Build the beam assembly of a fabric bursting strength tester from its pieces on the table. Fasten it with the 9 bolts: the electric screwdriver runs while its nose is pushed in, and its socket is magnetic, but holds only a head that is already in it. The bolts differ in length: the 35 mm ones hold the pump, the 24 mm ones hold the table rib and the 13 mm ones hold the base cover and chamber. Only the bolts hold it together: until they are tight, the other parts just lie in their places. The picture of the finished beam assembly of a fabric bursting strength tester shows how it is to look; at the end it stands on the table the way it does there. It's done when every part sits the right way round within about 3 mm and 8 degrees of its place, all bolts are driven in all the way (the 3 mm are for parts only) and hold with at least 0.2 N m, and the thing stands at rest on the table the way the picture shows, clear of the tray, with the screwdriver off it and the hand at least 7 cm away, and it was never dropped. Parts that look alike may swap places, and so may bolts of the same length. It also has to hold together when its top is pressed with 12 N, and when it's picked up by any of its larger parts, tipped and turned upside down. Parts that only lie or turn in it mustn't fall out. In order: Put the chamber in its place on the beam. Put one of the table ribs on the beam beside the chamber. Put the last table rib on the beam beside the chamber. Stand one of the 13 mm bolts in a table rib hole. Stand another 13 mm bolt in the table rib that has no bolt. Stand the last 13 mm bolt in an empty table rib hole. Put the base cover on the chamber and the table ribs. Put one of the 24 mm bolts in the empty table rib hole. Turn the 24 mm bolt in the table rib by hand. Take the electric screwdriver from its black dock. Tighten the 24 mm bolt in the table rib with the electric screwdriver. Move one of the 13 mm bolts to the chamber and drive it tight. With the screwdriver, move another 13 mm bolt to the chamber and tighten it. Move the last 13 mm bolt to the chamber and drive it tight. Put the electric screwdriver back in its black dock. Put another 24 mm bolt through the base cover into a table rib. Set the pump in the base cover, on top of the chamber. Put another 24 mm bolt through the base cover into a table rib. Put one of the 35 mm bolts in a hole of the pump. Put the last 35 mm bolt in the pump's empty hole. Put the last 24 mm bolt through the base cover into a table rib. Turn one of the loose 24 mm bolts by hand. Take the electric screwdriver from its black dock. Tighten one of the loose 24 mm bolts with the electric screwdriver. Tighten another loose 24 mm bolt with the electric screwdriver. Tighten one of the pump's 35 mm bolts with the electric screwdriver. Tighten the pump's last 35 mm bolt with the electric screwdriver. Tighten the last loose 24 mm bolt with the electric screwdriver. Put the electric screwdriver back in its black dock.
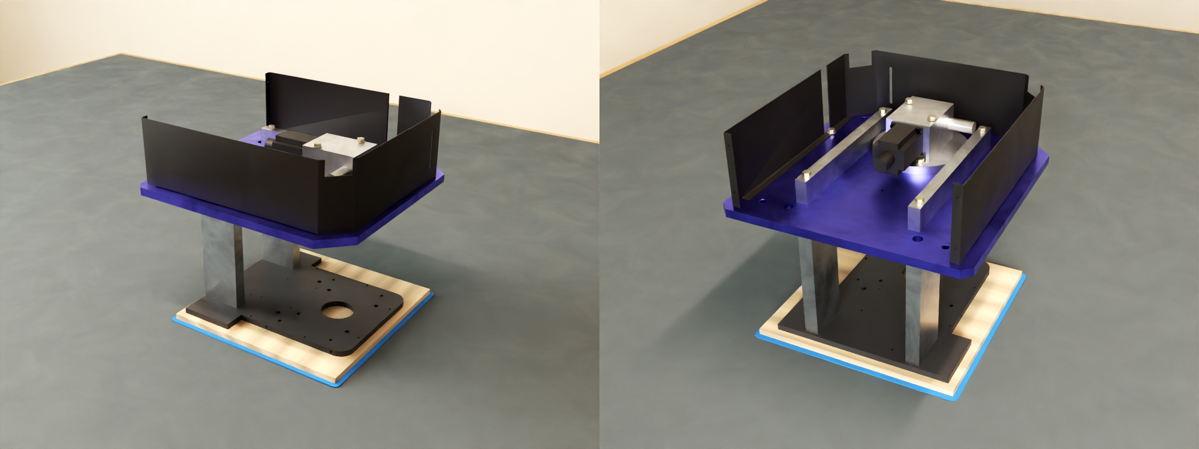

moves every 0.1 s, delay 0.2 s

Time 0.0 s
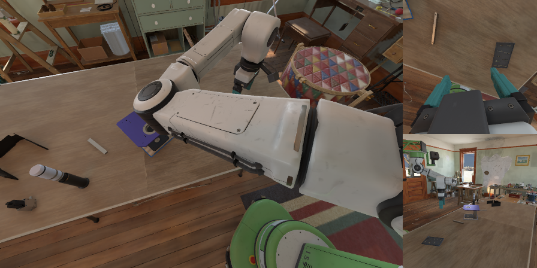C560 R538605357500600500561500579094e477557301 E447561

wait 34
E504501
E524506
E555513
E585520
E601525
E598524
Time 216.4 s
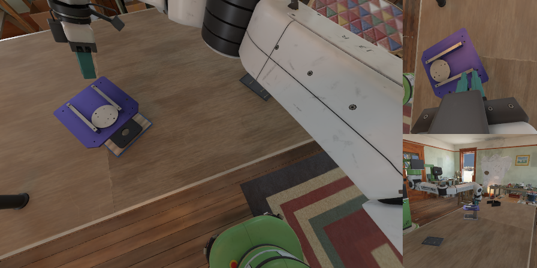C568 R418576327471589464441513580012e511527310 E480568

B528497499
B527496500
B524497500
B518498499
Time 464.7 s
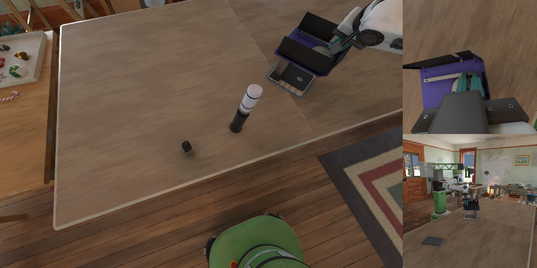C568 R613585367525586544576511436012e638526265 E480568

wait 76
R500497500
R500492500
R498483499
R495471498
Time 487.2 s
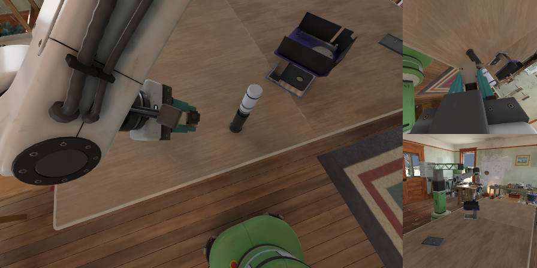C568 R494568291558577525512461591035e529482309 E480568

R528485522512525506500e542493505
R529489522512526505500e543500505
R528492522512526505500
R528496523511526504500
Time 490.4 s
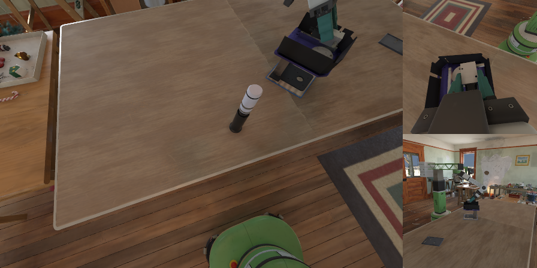C568 R599573363555570454438497421035e587501312 E480568

R505516503
R500509501
R499507500
R499504500
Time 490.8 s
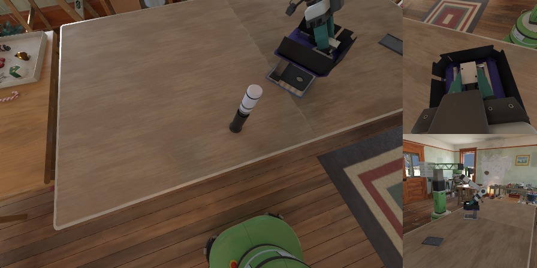C568 R602582365555570454436500423035e586508313 E480568

hold
hold
hold
hold
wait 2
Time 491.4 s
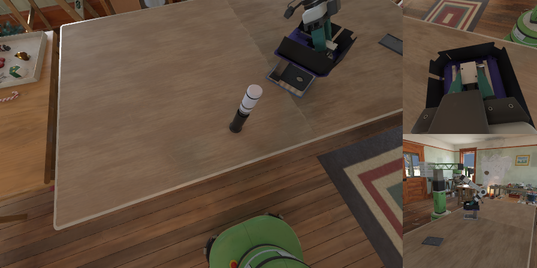C568 R602582365555570454436499423035e586509314 E480568

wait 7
R500499499
R500500499
R500501499
R501502499
hold
R500501500
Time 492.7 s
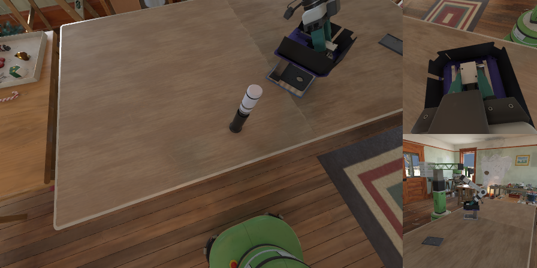C568 R602583365555570454436499423035e586509313 E480568

R500501500
R500501500
R500501500
R500502500
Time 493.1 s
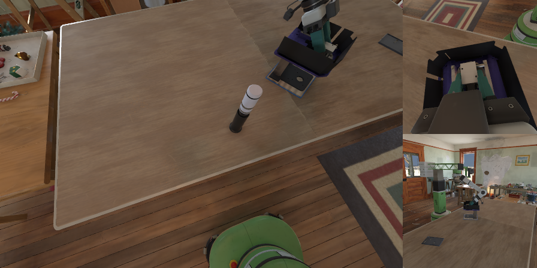C568 R603584365555570454436499423035e586509314 E480568

R500499500
hold
hold
hold
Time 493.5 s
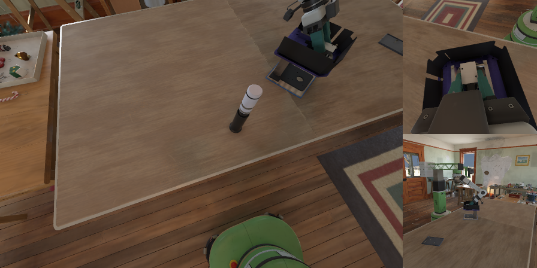C568 R603584364554570454436499423035e586510313 E480568

hold
hold
hold
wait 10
R500500499
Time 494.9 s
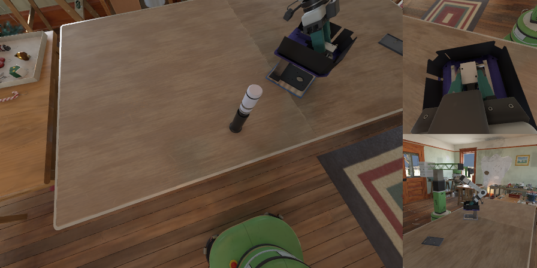C568 R603584364554570454436499423035e587510313 E480568

hold
R501500499
R502500500
R501500501
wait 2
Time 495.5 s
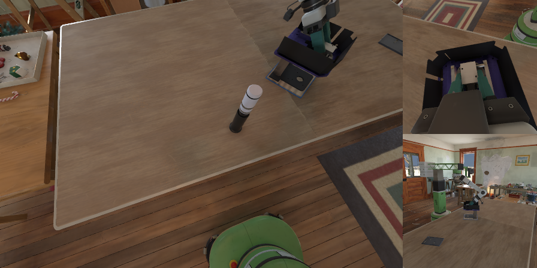C568 R603584364554570454436499423035e587510314 E480568

hold
R501500500
R500500500
hold
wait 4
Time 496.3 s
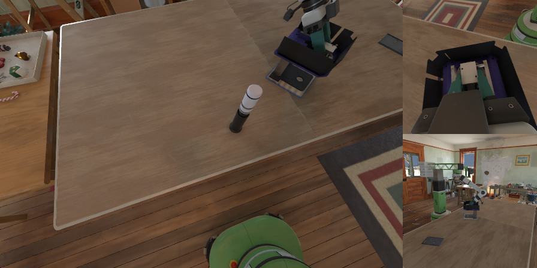C568 R603584364555570454436499423035e587510314 E480568

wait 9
R501500500500500500514
R501500500500500500511
hold
hold
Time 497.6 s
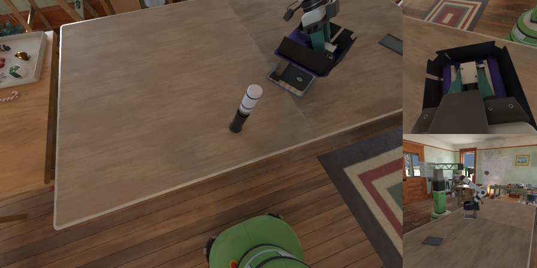C568 R603584364555570454436499423035e587510313 E480568

hold
hold
hold
hold
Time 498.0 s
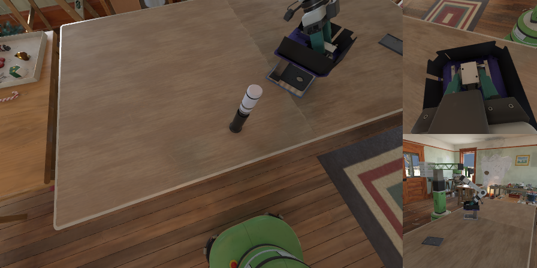C568 R603584364555570454436499423046e587510313 E480568

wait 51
R500496499
R500492499
R499485499
R499478500
R500472500
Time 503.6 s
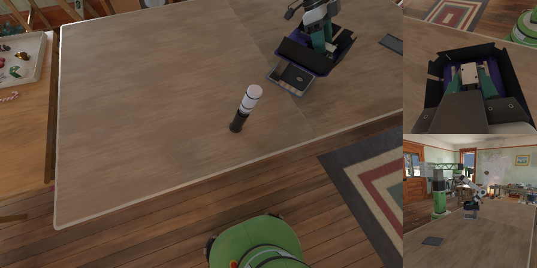C568 R603581364555570454436499423046e587508313 E480568

R500471500
R501476500
R500485500e498489499
R500493500
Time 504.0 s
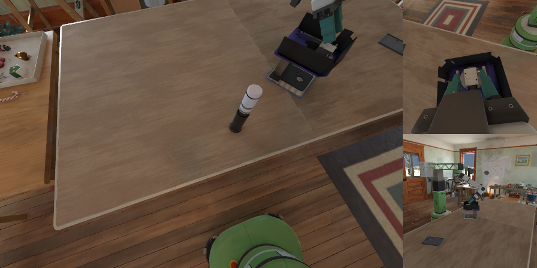C568 R603571364555570454436500423046e588501311 E480568

R499497500
hold
hold
hold
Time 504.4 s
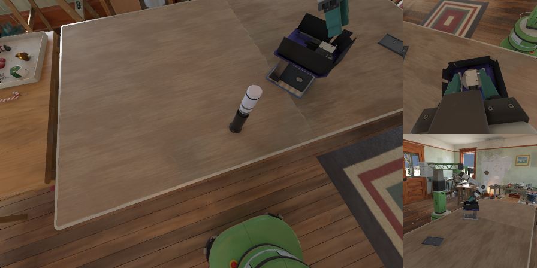C568 R603568364555570454436499423046e588500311 E480568

hold
B500497500
B501492500
B501487500
B501481500
B502476500
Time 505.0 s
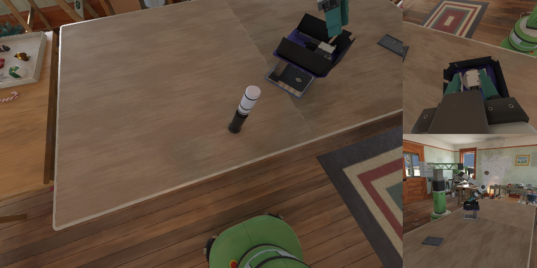C568 R603568364555570454436499423046e589500312 E480568

R501500500 B503471500
B503466501
B503461501
B504456500
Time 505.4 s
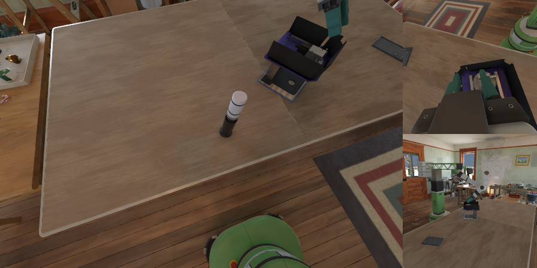C568 R603568364555570454436499423046e588500311 E480568

B504452500
B504449500
B505446500
B505442501
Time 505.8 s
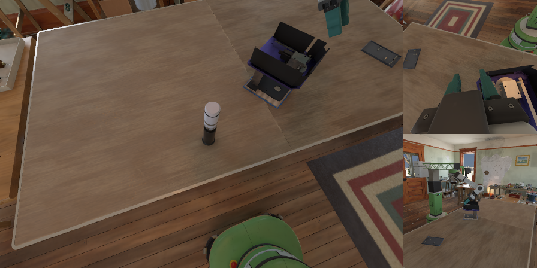C568 R603568364555570454436499423046e591500313 E480568

B505439501
B506437500
B506436500
B505435500
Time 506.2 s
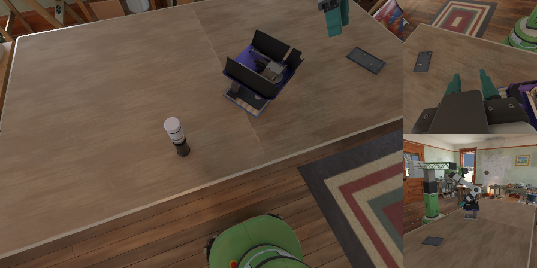C568 R603568364555570454436499423046e588500311 E480568

B505434500
B506434501
B506434501
B506435500
